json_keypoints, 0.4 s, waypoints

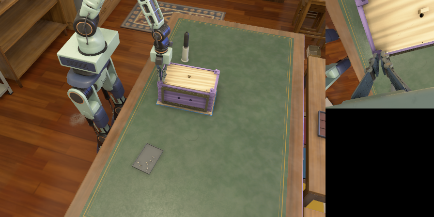R 395 16 952, 0 0 -100, 100 5 0, 7. Base. Camera 738 -1001 2000, -20 60 -77, 95 31 -1
{"arm": {"points": [394.9, 16.8, 1072.3, 381.5, 15.9, 952.3, 408.4, 17.1, 952.3]}, "base": [0.0, 0.0, 0.000]}

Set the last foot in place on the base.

{"arm": {"points": [395.2, 17.5, 1068.1, 385.3, 16.8, 948.1, 405.3, 17.7, 948.1]}, "base": [-0.1, 0.2, 0.000]}
